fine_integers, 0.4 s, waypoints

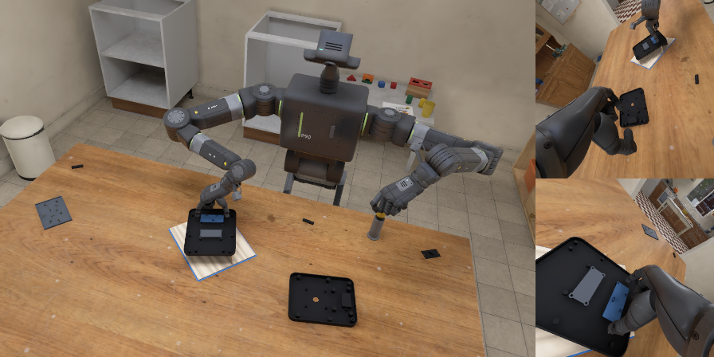R 379 -296 84, 0 0 -100, 32 -95 0, 61, tips 15 -5 124, 15 98 125, 6 43 74, -10 40 66, -21 39 59. L 380 271 293, 0 0 -100, -50 87 0, 25, tips 17 -19 107, 16 -74 108, 7 -44 74, -10 -40 66, -22 -39 59. Base. Camera 1323 106 1126, -75 -17 -65, -27 96 7
37916,-29562,8422,30983,5128,65,6120,1461,-535,12401,1472,9843,12525,633,4327,7387,-991,4012,6598,-2139,3911,5947,38044,27093,29267,-8062,30343,34,2501,1669,-1893,10675,1631,-7420,10789,659,-4367,7422,-1021,-4021,6565,-2156,-3870,5949,0,0,0

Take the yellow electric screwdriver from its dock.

37877,-29521,11411,30973,5124,49,6097,1467,-533,12404,1478,9838,12529,634,4328,7398,-992,4008,6551,-2119,3914,5953,38050,27108,29265,-8062,30339,32,2510,1665,-1901,10675,1626,-7472,10792,660,-4369,7432,-1027,-4019,6578,-2132,-3874,5954,1,7,1
